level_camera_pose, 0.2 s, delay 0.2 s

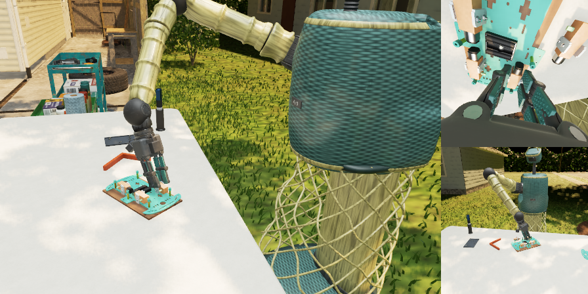R -189 543 962, 29 93 -24, 64 0 77, 25. Base. Camera 599, 1 40 92, 100 -3 0
R453636491529593476564500577025 B500500500

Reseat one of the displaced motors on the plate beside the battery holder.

R452636491534589471564500577014
